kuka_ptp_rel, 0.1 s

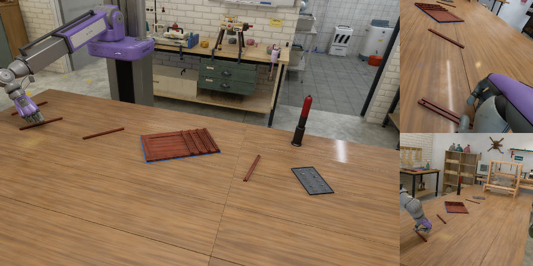R joints 10 75 206 34 -82 -67, 679 0 22, -36 7 -93, 53 84 -14, 6, tips 18 30 104, 18 66 105, 6 37 87, -8 31 78, -18 32 71. Torso joints 655. Base. Camera 1565 971 663, -83 -20 -52, -27 96 5

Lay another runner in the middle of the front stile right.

PTP_REL {A1 0.14, A2 -0.47, A3 1.1, A4 0.02, A5 0.31, A6 -0.38}
GRIP(6.3)
